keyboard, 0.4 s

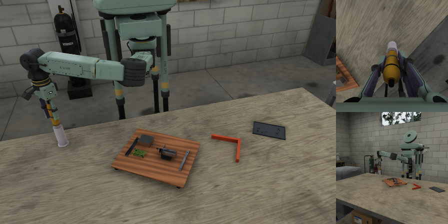R -492 607 843, 0 100 0, -80 0 61, 29. Base. Camera 779, -1 58 81, 100 1 0

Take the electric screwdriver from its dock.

> a2 r35 w1 x29
